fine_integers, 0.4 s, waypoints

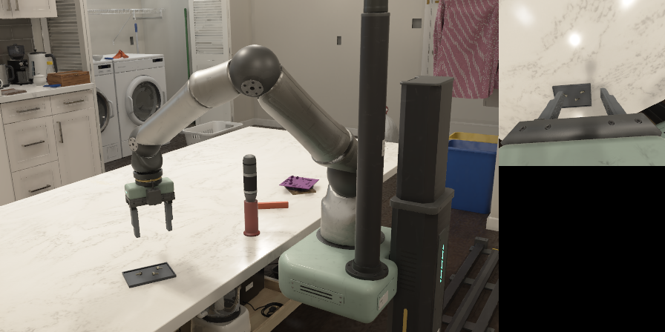R 445 268 99, 0 -1 -100, -48 -88 0, 70. Base. Camera -466 1115 604, 56 -78 -28, -82 -58 -3
44535,26764,9865,30366,-7827,42,7018,0,0,0

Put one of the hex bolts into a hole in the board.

43542,31153,7894,30927,-5520,-39,7018,1,2,0
